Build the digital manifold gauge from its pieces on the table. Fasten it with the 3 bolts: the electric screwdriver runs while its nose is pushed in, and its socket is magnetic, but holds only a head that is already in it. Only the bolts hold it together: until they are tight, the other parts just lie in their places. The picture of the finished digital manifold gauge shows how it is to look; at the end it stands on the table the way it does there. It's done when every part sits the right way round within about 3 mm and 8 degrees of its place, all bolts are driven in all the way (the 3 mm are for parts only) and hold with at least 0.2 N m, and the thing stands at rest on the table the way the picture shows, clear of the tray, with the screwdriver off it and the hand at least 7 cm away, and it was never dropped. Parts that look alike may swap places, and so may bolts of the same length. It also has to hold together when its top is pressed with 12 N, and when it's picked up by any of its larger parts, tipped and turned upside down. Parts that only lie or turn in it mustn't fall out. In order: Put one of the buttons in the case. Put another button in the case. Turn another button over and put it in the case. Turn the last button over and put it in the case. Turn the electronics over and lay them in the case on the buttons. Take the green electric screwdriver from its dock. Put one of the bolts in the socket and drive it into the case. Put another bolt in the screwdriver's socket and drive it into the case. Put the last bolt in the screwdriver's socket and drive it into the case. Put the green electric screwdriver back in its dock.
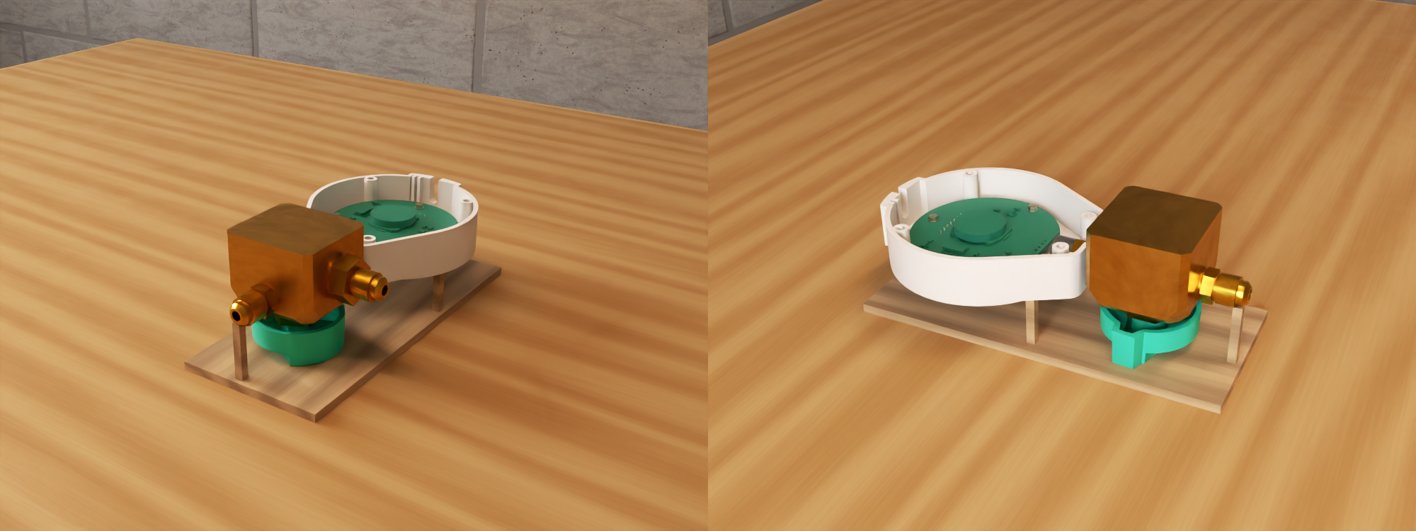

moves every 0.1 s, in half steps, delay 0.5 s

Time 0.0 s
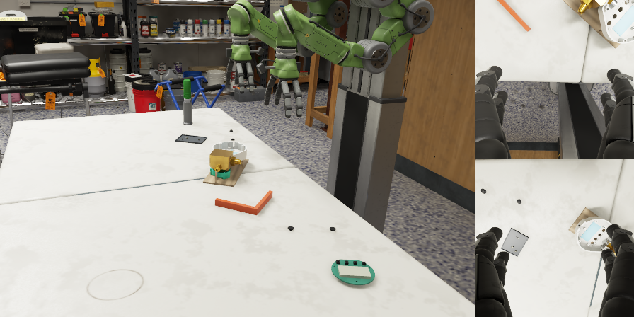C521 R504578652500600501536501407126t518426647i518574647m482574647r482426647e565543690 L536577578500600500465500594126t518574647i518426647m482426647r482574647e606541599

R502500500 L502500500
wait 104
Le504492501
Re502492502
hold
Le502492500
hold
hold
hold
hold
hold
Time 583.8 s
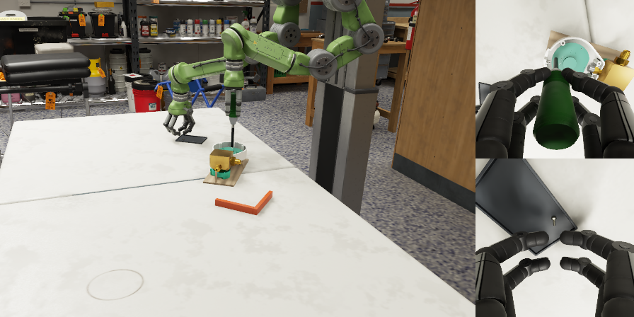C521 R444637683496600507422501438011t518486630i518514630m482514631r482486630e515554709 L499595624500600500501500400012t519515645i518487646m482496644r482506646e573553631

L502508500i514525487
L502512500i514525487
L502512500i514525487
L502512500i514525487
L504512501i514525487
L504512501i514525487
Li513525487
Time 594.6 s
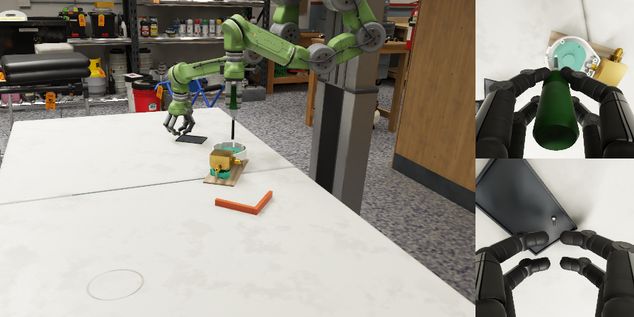C521 R444637683496600507422501438011t518486630i518514630m482514631r482486630e515554709 L499588624500600500501500400010t520513645i518487646m482496644r482507646e573548631

Li501527486m501521487r501474485
Li501527486m501521487r501474485
Li501527486m501521488r501474485
Li501527486m501521488r501474485
Li501527486m501521488r501474485
Li501527486m501521487r501474485
Li501527486m501521487r501474485
Li501527486m501521488r501474485
Li501527486m501521488r501474485
Li501527486m501521487r501474485
Li501527486m501521487r501474485
Li501527486m501521487r501474485
Li501527486m501521487r501474485
Li501527486m501521487r501474485
Li501527486m501521487r501474485
Li501527486m501521487r501474485
Li501527486m501521487r501474485
Li501527486m501521487r501474485
Li501527486m501521487r501474485
Li501527486m501521487r501474485
Lt498485492i501527486m501521487r501474485
Li501527486m501521487r501474485
Li501527486m501521487r501474485
Li501527486m501521487r501474485
Li501527486m501521487r501474485
Li501527486m501521487r501474485
Li501527486m501521487r501474485
Li501527486m501521487r501474485
Li501527486m501521487r501474485
Li501527486m501521487r501474485
Li501527486m501521487r501474485
Li502527486m501521487r501474485
Li502527486m501521487r501474485
Li502527486m502521487r501474485
Li502527486m502521487r501474485
Li502527486m502521487r501474485
Li502527486m502521487r501474485
Li502527486m502521487r501474485
Li502527486m502521487r501474485
Li502527486m502521487r501474485
Li502527486m502521487r501474485
Li502527486m502521487r501474485
Li502527486m502521487r501474485
Li502527486m502521487r501474485
Li502527486m502521487r501474485
Li502527486m502521487r502474485
Li502527486m502521487r502474485
Li502527486m502521487r502474485
Li502527486m502521487r502474485
Li502528486m502521487r502474485
Li502528486m502521487r502474485
Li502527486m502521487r502474485
Li502527485m502521487r502474485
Li502527485m502521487r502474485
Li502528485m502521487r502474485
Li502527485m502521487r502474485
R506504499500498500500 Li502527485m502521487r502474485
R511510498 Li502527485m502521487r502474485
R513514498 Li502527485m502521487r502474485
R511516498 Li502527485m502521487r502474485
R509516498 Li502527485m502521487r502474485
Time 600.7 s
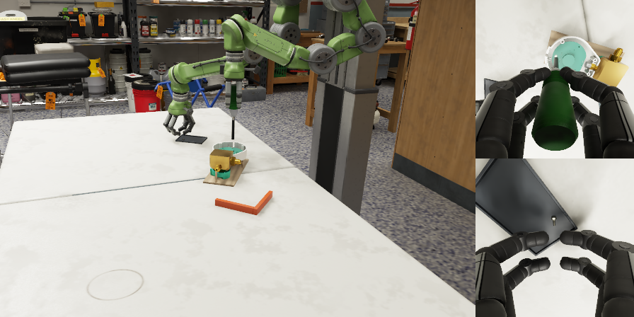C521 R444637683496600507422501438011t518486630i518514630m482514631r482486630e515554709 L499588624500600500501500400010t520513644i518487646m482496644r482507646e573548631

R502514498 Li502527485m502521487r502474485
R500510500 Li502527485m502521487r502474485
R502508502 Li502527485m502521487r502474485
Ri500502502 Li502527485m502521487r502474485
Li502527485m502521487r502474485
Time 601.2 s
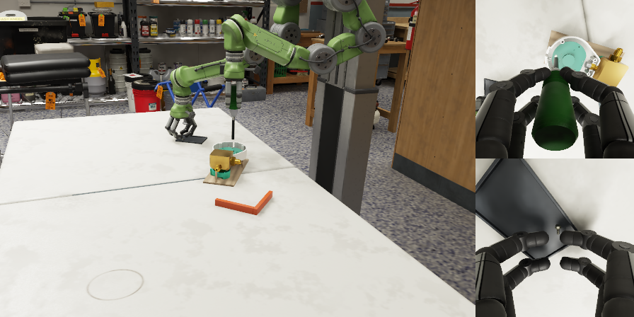C521 R446640682496600507422501437011t518486630i518514630m482514631r482486630e516555709 L499588624500600500501500400010t520513644i518487646m482496644r482507646e573548631

Li502527485m502521487r502474485
Ri500503503r500499501 Li502527486m502521487r502474486
Li502527486m502521487r502474486
Rt500503501i500500503m500497500r500502501 Li502527485m502521487r502474485
Rt500505501i500497502m500495500r500504501 Li502528486m502521487r502474485
Rt500505500m500495500 Li502527486m502521487r502474485
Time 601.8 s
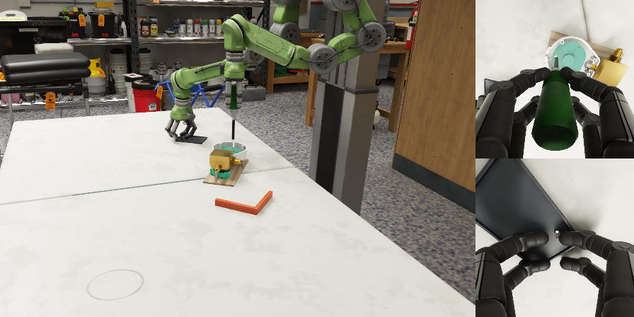C521 R445642682495600507422500437010t518486630i518513629m482514631r482486630e516556709 L499588624499600500501500400010t520513644i518487646m482496644r482507646e573548631

Rt500504500i500496501m500495500r500505500 Li502527486m502521487r502474485
Rt500504500i500496501m500495500r500504501 Lt497486493i502528485m502521487r502474485
Ri500496501m500495500r500504501 Li502528485m502521487r502474485
Rt500503500i500496501m500500499r500504501 Li502527486m502521487r502474485
Rt500501499i500497498m500496497r500502499 Lt498485493i502527486m502521487r502474485
R504508503t500503496i500494495m500492494r500505496 Li502527486m502521487r502474485
Rt500505495i500491493m500489493r500507494 Li502527486m502521487r502474485
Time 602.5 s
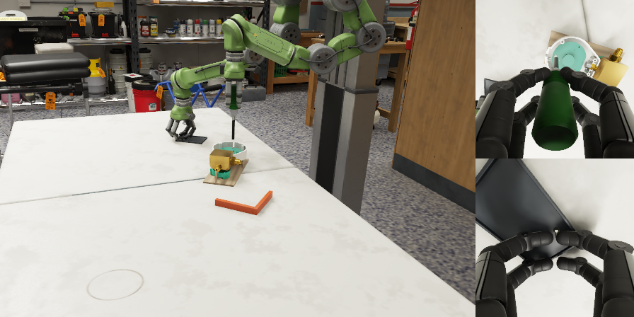C521 R445642682495600507422500437001t518492631i518509630m482509631r482490630e516556709 L499588624499600500501500400010t520513644i518487646m482496644r482507646e572548631

Rt500505496i500492495m500490494 Li502527486m502521487r502474485
R506502503t500505497i500494497m500492495r500505497 Li502527486m502521487r502474485
R506496503t500504498m500492496 Li502527486m502521487r502474485
R506486503i500495498m500493496r500504498 Li502527486m502521487r502474485
R506478501 Li502527486m502521487r502474485
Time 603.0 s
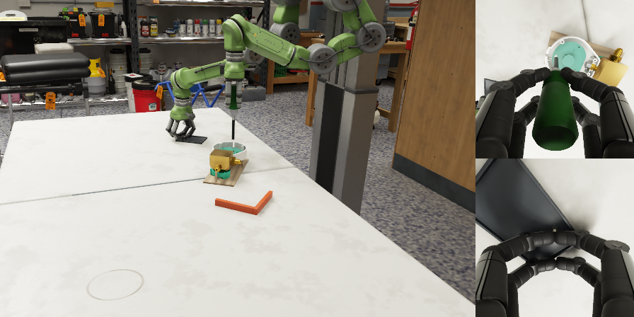C521 R445642682495600507422501437000t518493630i518507630m482507631r482494629e515555709 L499588624499600500501500400010t520514644i518487646m482496644r482507646e572548631

R504480499r500504498 Li502527486m502521487r502474485
Rm500494497 Li502527486m502521487r502474485
Li502527486m502521487r502474485
Rt500503498 Li502527486m502521487r502474485
Ri500496498m500495497r500504498 Li502527486m502521487r502474485
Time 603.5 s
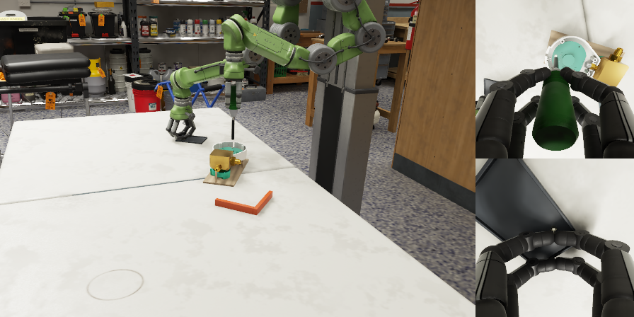C521 R445641682496600507422501437000t518493630i518507630m482506630r482494629e516555709 L499588624500600500501500400010t520514644i518487646m482496644r482507646e573548631

Li502527486m502521487r502474485
Li502527486m502521487r502474485
Li502527486m502521487r502474485
Li502527486m502521487r502474485
Li502527486m502521487r502474485
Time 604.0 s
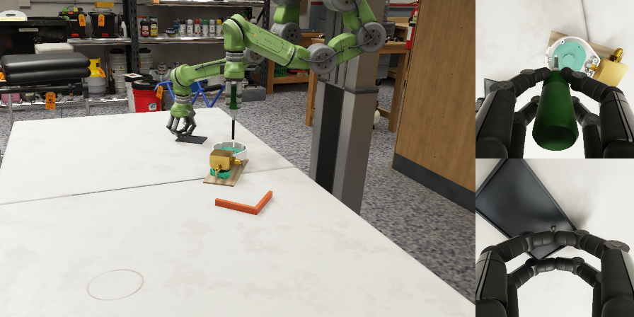C521 R446639682496600507422501437000t518493630i518507630m482506630r482494629e516555709 L499588624500600500501500400010t520514644i518487646m482496644r482507646e573548631

Li502527486m502521487r502474485
Li502527486m502521487r502474485
Li502527486m502521487r502474485
Li502527486m502521487r502474485
Li502527486m502521487r502474485
Li502527486m502521487r502474485
Li502527486m502521487r502474485
Li502527486m502521487r502474485
Li502527486m502521487r502474485
Li502527486m502521487r502474485
Li502527486m502521487r502474485
Li502527486m502521487r502474485
Li502527486m502521487r502474485
Li502527486m502521487r502474485
Li502527486m502521487r502474485
Li502527486m502521487r502474485
Li502527486m502521487r502474485
Li502527486m502521487r502474485
Li502527486m502521487r502474485
Li502527486m502521487r502474485
Li502527486m502521487r502474485
Li502527486m502521487r502474485
Li502527486m502521487r502474485
Li502527486m502521487r502474485
Li502527486m502521487r502474485
Li502527486m502521487r502474485
Li502527486m502521487r502474485
Li502527486m502521487r502474485
Li502527486m502521487r502474485
Li502527486m502521487r502474485
Li502527486m502521487r502474485
Li502527486m502521487r502474485
Li502527486m502521487r502474485
Li502527486m502521487r502474485
Li502527486m502521487r502474485
Li502527486m502521487r502474485
Li502527486m502521487r502474485
Li502527486m502521487r502474485
Li502527486m502521487r502474485
Li502527486m502521487r502474485
Li502527486m502521487r502474485
Li502527486m502521487r502474485
Li502527486m502521487r502474485
Li502527486m502521487r502474485
Li502527486m502521487r502474485
Li502527486m502521487r502474485
Li502527486m502521487r502474485
Li502527486m502521487r502474485
Li502527486m502521487r502474485
Li502527486m502521487r502474485
Li502527486m502521487r502474485
Li502527486m502521487r502474485
Li502527486m502521487r502474485
L502496500i502527486m502521487r502474485
R507486497490504500500 L495486503504500501500i502527486m502521487r502474485
R513474494480510498500 L484472509508500501500i502527486m502521487r502474485
R520470491472514499500 L460474521516500501500i502527486m502521487r502474485
R524476490466516498500 L435486533524500502500i502527486m502521487r501474485
R527486489462518495500 L422500538528500503500i502527486m502521487r501474485e425498488
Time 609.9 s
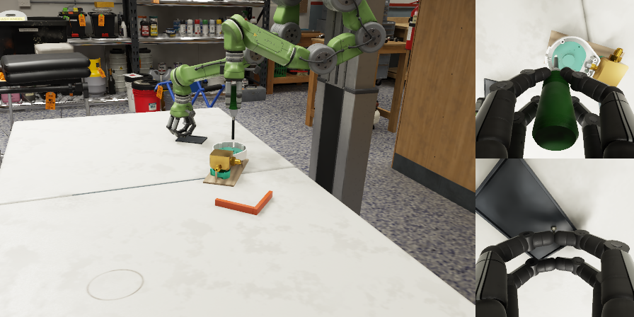C521 R446639682496600507422501437000t518493630i518507630m482506630r482494629e516555709 L499588624500600500501500400010t520514644i518487646m482496644r482507646e573548631

R527492489461520493500 L415510541528500503500i502527486m502521487r501474485
R527494489461518491500 L419516542526500503500i502527486m502521487r501474485
R527494487461518489500t500504498i500495497m500494497 L427514541522498504500i502527486m502521487r501474485
R529498487461518489500 L445512535516498503500i502527486m502521487r501474485
R529498485461516489500 L458508527511500504500i502527486m502521487r501474485
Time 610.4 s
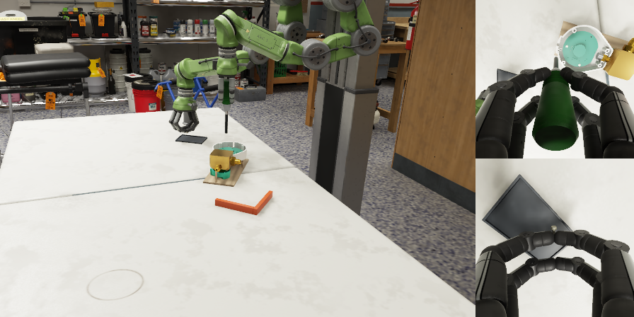C521 R449633679496599489417490445000t518493630i518507630m482506630r482494629e523555714 L491584629499599512501512401010t520514644i518487646m482496644r482507646e564544630

R529500485462514487500 L477502516i502527486m502521487r501474485
R530502483462516485500 Li502527486m502521487r501474485
R530502483462516485500 Li502527486m502521487r501474485
R528502481462514483500 Li502527486m502521487r501474485
R528502479461512483500 Li502527486m502521487r501474485
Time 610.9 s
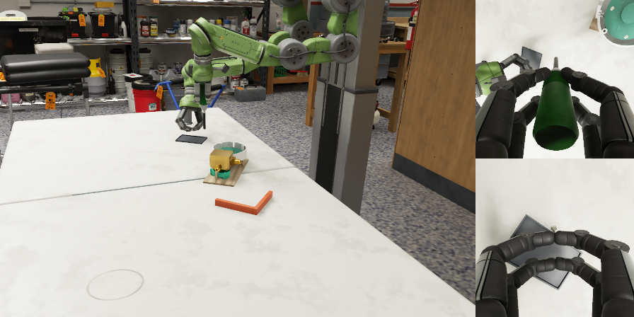C521 R456632675498589455408481466000t518493630i518507630m482506630r482494629e531557720 L471588640499595532501532405010t520514645i518488646m482496644r482507646e546545628

R527502474461510483500 Li502527486m502521487r501474485
R526502470463510481500 Li502527486m502521487r501474485
R525500464463508479500 Li502527486m502521487r501474485
R520500457470506484500 Li502527486m502521487r501474485
R513498454483504491500 Li502527486m502521487r501474485
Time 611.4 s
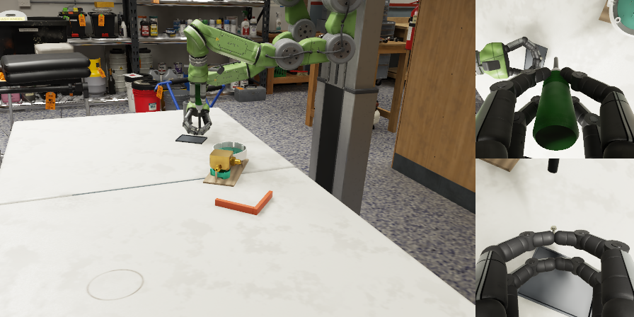C521 R463631669500569428402485486000t518494630i518507630m482506630r482494629e535560723 L467589642498594534500534406010t520514645i518488646m482496644r482507646e544545628

R508496467492502497500e489498492 Li502527486m502521487r501474485
R505496487496500499500 Li502527486m502521487r501474485
Li502527486m502521487r501474485
Li502527486m502521487r501474485
Li502527486m502521487r501474485
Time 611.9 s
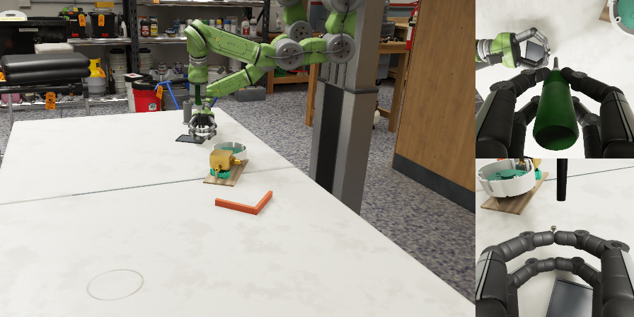C521 R468631660502542409400498497000t518494630i518507630m482506630r482494629e533564723 L467589642498594534500534406010t520514645i518488646m482496644r482507646e544545628

Li502527486m502521487r501474485
Li502527486m502521487r501474485
Li502527486m502521487r501474485
Li502527486m502521487r501474485
Li502527486m502521487r501474485
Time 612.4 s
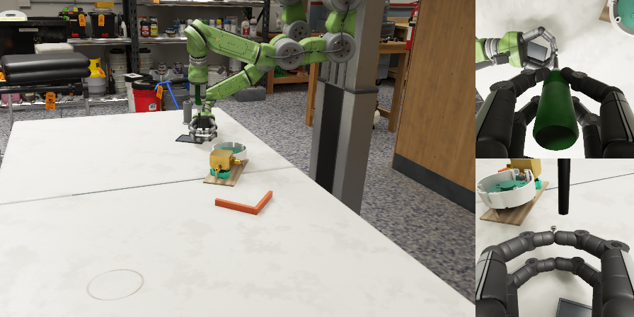C521 R469631655502538408400500498000t518494630i518507630m482506630r482494629e532564722 L467589642498594534500534406010t520514645i518488646m482496644r482507646e544545628

Li502527486m501521487r501474485
Li502527486m501521487r501474485
Li502527486m501521487r501474485
Li502527486m501521487r501474485
Li502527486m501521487r501474485
Li502527486m501521487r501474485
Li501527486m501521487r501474485
Li501527486m501521487r501474485
Li501527486m501521487r501474485
Li501527486m501521487r501474485
Li501527486m501521487r501474485
Li501527486m501521487r501474485
Li501527486m501521487r501474485
Li501527486m501521487r501474485
Li501527486m501521487r501474485
Li501527486m501521487r501474485
Li501527486m501521487r501474485
Li501527486m501521487r501474485
Li501527486m501521487r501474485
Li501527486m501521487r501474485
Li501527486m501521487r501474485
Li501527486m501521487r501474485
Li501527486m501521487r501474485
Li501527486m501521487r501474485
Li501527486m501521487r501474485
Li501527486m501521487r501474485
Li501527486m501521487r501474485
Li501527486m501521487r501474485
Li501527486m501521487r501474485
Li501527486m501521487r501474485
Li501527486m501521487r501474485
Li501527486m501521487r501474485
Li501527486m501521487r501474485
Li501527486m501521487r501474485
Li501527486m501521487r501474485
Li501527486m501521487r501474485
Li501527486m501521487r501474485
Li501527486m501521487r501474485
Li501527486m501521487r501474484
Li501527486m501521487r501474484
Li501527486m501521487r501474485
Li501527486m501521487r501474485
Li501527486m501521487r501474485
Rt500505497i500492496m500492495r500507497 L504498501i501527486m501521487r501474485
Rt500508494i500487492m500487491r500512493 L508502501i501527486m501521487r501474485
Rt500511492i500483489m500483488r500516490 L512506502i501527486m501521487r501474485
L516506501i501527486m501521487r501474485
Rt500512492i500483488 L514504501i501527486m501521487r501474485
L510502502i501527486m501521487r501474485
R502498500 L506502503i501527486m501521487r501474485
L504502503i501526486m501521487r501474485
L502502500i501526486m501521487r501474485
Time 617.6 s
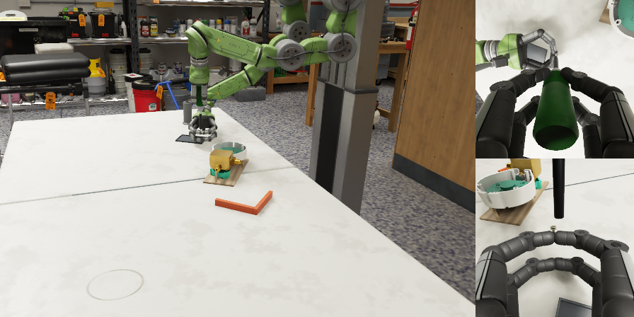C521 R469631655502538408400500498000t518494630i518506630m482505630r482494629e532564722 L468590643498594534500534406010t520514645i518488646m482496644r482507646e545545628

Li501527486m501521487r501474485
Li501527486m501521487r501474485
Li501527486m501521487r501474485
Li501526486m501521487r501474485
Li501526486m501521487r501474485
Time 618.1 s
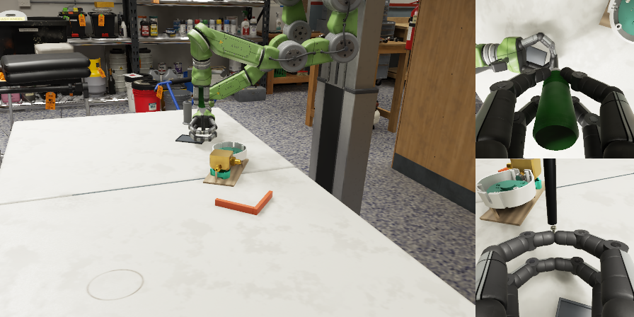C521 R469631655502538408400500498000t519494631i518506630m482505630r482494629e532564722 L470591643498594534500534406010t520514645i518488646m482496644r482507646e547547629

Li501527486m501521487r501474485
Li501527486m501521487r501474485
Li501526486m501521487r501474485
Li501526486m501521487r501474485
Li501526486m501521487r501474485
Li501527486m501521487r501474485
Li501527486m501521487r501474485
Li501526486m501521487r501474485
Li501526486m501521487r501474485
Li501526486m501521487r501474485
Li501526486m501521487r501474485
Li501526486m501521487r501474485
Li501526486m501521487r501474485
Li501526486m501521487r501474485
Li501526486m501521487r501474485
Li501526486m501521487r501474485
Li501526486m501521487r501474485
Li501526486m501521487r501474485
Li501526486m501521487r501474484
Li501526486m501521487r501474484
L504498501i501526486m501521487r501474485
L504502503i501526486m501521487r501474485
Li501526486m501521487r501474485
L502500502i501526486m501521487r501474485
L502498500i501526486m501521487r501474485
Li501526486m501521487r501474484
Li501526486m501521487r501474484
Li501526486m501521487r501474485
Li501526486m501521487r501474485
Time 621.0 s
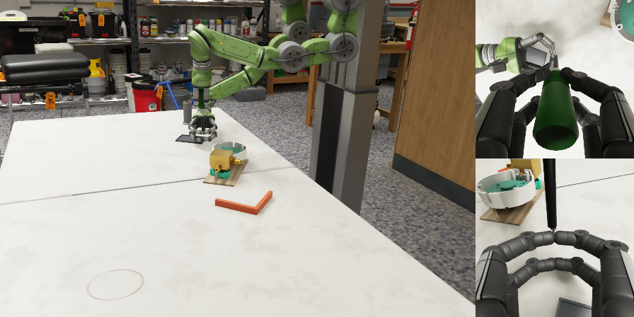C521 R469631655502538408400500498000t519494631i518506630m482505630r482494629e532564722 L470592643498594534500534406010t520514645i518488646m482496644r482507646e547547629

Li501526486m501521487r501474485
Li501526486m501521487r501474484
Li501526486m501521487r501474484
Li501526486m501521487r501474485
Li501526486m501521487r501474485
Li501526486m501521487r501474485
Li501526486m501521487r501474484
Li501526486m501521487r501474484
Li501526486m501521487r501474484
Li501526486m501521487r501474485
Li501526486m501521487r501474485
Li501526486m501521487r501474484
Li501526486m501521487r501474484
Li501526486m501521487
Li501526486m501521487
Li501526486m501521487
Li501526486m501521487
Li501526486m501521487
Li501526486m501521487
Li501526486m501521487
Li501526486m501521487
Li501526486m501521487
Li501526486m501521487
Li501526486m501521487
Li501526486m501521487
Li501526486m501521487
Li501526486m501521487
L502500500500504502500i501526486m501521487
L502500500500532512500i501526486m501521487
L504500501500562522500i501526486m501521487
Ri500482487 L504500501499578526500i501526486m501521487
L504500501499574526500i501526486m501521487
L502500500501548518500i501526486m501521487
L502500500501512504500i501526486m501521487
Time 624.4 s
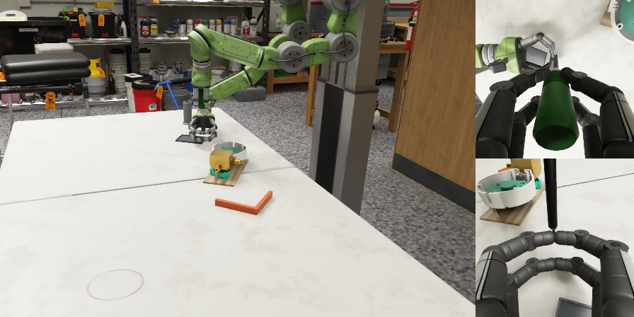C521 R469631655502538408400500498000t519494631i518506630m482505630r482494629e532564722 L470592643498594534499534406010t520514644i518488646m482496644r482507646e547547629

Rt500511492 L502500500500470490500i501526486m501521487
L502500500500436478500i501526486m501521487
L504500501501422472500i501526486m501521487e502494502
L504500503501420472500i501526486m501521487
L502500502501420472500i501526486m501521487
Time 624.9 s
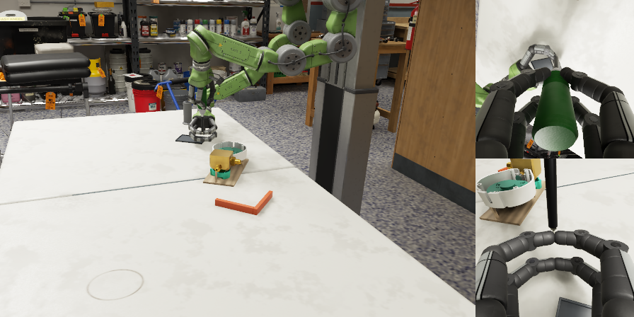C521 R469631655502538408400500498000t518494631i518506630m482505630r482494629e532564722 L470593643499593536445529422010t520514644i518488646m482496644r482507646e546550628

L502500502501420472500i501526486m501521487
L502500500499420471500i501526486m501521487
L502500500501426474500i501526486m501521487
L502498500501452482500i501526486m501521487
L502498500501488494500i501526486m501521487
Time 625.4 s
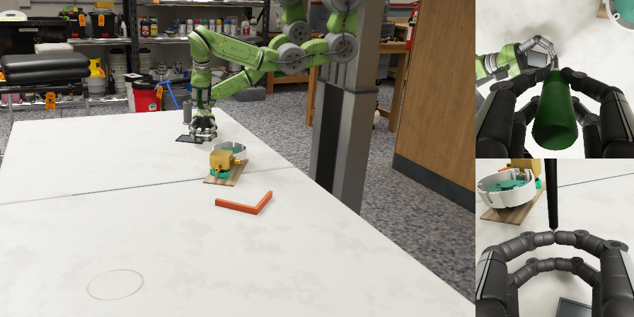C521 R469631655502538408400500498000t518494630i518506631m482505630r482494629e532564722 L470593643498594535494535406010t520514644i518488646m482496644r482507646e547548629

L502498500500530510500i501526486m501521487
L502498500500564522500i501526486m501521487r501474485
L504498501499578528500i501526486m501520487
L504498501499576526500i501526486m501520487
Ri500482486 L504498501501548516500i501526486
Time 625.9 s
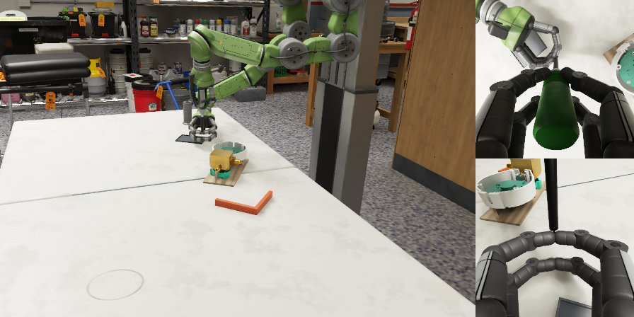C521 R469631655502538408400500498000t518494630i518506631m482505630r482494629e532564722 L470593644497594533557529423010t520514645i518488646m482496644r482507646e548544629

L502498500501518506500i501526486
Lm501521488
Lm501521488
Rt500510493 Lm501521488
Rt500508495i500485490m500487492r500512493 Li501526486
